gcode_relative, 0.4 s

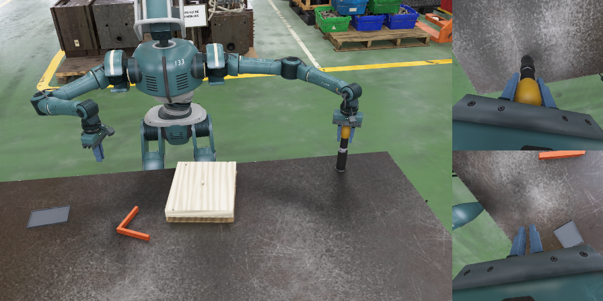R 399 -267 188, 0 0 -100, 96 -28 0, 10. L 352 716 155, 2 -1 -100, -42 -91 0, 36. Base. Camera 1710 159 1035, -84 4 -55, 8 100 -4

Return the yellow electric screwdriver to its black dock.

T1 G91 G1 X0.0 Y0.0 Z0.0 A0.0 B0.0 C0.0 S9.8
T2 G91 G1 X0.9 Y0.0 Z-5.7 A-0.1 B-0.3 C0.0 S0.2
